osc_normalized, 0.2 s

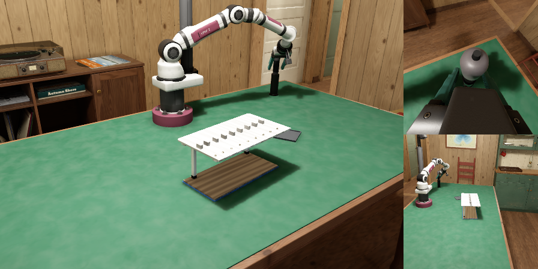R -4 602 141, -56 33 -76, 50 86 0, 55. Camera 1231 -710 570, -75 52 -41, 57 82 0

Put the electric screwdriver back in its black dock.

[0.046, -0.025, 0.054, 0.000, 0.000, 0.000, -0.38]
